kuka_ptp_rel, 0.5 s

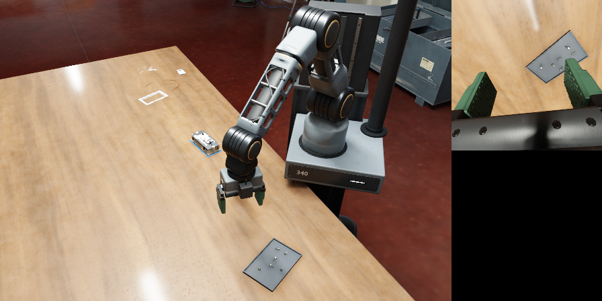R joints 26 23 107 0 50 -56, 452 -190 172, -1 0 -100, -51 86 0, 90. Torso joints 474. Base. Camera 1202 -32 934, -76 -20 -61, -25 97 0

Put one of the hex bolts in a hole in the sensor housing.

PTP_REL {A1 -8.23, A2 7.33, A3 3.07, A4 -0.23, A5 -10.55, A6 0.23}
